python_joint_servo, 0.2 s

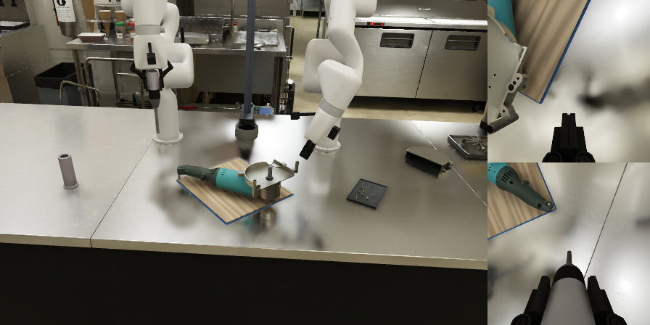R joints 10 -58 -3 149 -1 79 -10, 299 -299 310, 17 6 -98, 31 -95 -1, 37. L joints 6 -20 4 158 36 42 -132, 372 212 125, 3 -38 -92, -90 38 -19, 0. Camera 1468 48 674, -88 -3 -48, -5 100 3
right.servo_j([0.173, -1.017, -0.056, 2.602, -0.009, 1.376, -0.171])
right.gripper.move(0.037)
left.servo_j([0.110, -0.350, 0.071, 2.755, 0.632, 0.736, -2.301])
left.gripper.move(0.000)

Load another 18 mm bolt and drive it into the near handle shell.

right.servo_j([0.173, -1.017, -0.056, 2.598, -0.009, 1.379, -0.170])
right.gripper.move(0.000)
left.servo_j([0.098, -0.351, 0.073, 2.753, 0.613, 0.740, -2.281])
